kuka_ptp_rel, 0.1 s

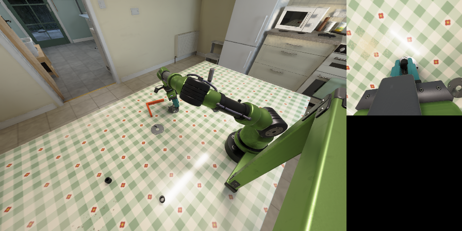R joints -48 64 -67 84 14 93 82, 442 31 51, -22 -25 -94, -76 65 0, 20. Camera 38 445 547, 50 -47 -73, -69 -73 0

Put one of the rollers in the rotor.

PTP_REL {A1 -0.13, A2 0.14, A3 0.07, A4 0.21, A5 0.00, A6 -0.25, A7 -0.08}
GRIP(0.1)
